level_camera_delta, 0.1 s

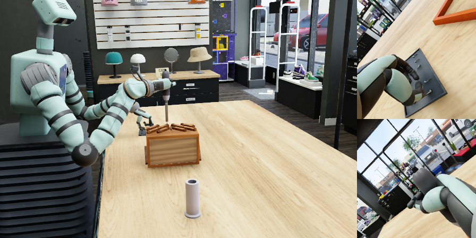R -42 227 1412, 30 1 95, 95 -1 -30, 0, tips 11 45 98, 17 27 97, 5 36 64. L -183 523 1686, 1 100 -5, -99 0 -17, 0, tips 15 -30 90, 16 -49 92, 6 -36 62. Base. Camera 543, -1 27 96, 100 3 0

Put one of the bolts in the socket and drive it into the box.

R500502500500500500500t509513493i502489492m500500498 L500500500t500500500i500500500m500500500 B500500500
